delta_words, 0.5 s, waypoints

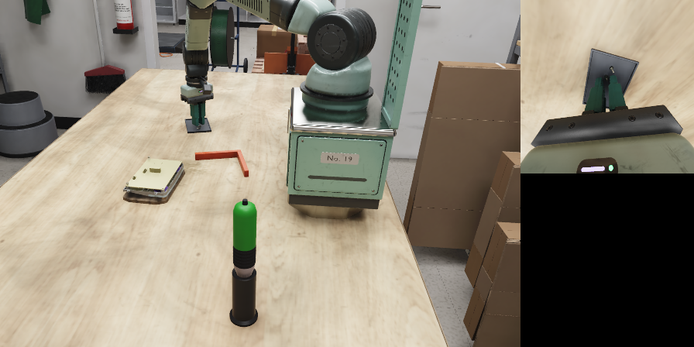R -191 540 1361, 0 100 0, -78 0 -63, 12. Camera 563, 1 47 88, 100 -3 0

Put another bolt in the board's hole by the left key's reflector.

R down 8 close 1
